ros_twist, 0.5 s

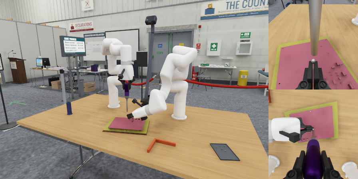R 396 17 309, 0 0 -100, 10 -100 0, 31. L 398 43 89, 0 -90 -43, -100 0 0, 2. Camera 1371 569 547, -87 -44 -23, -45 89 -1

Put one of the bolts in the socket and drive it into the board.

right_twist: {linear: {x: 0.001, y: 0.001, z: -0.026}, angular: {x: 0.00, y: 0.00, z: 0.00}}
right_gripper: {position: 0.000}
left_twist: {linear: {x: 0.000, y: 0.000, z: 0.002}, angular: {x: 0.00, y: 0.00, z: 0.00}}
left_gripper: {position: 0.000}
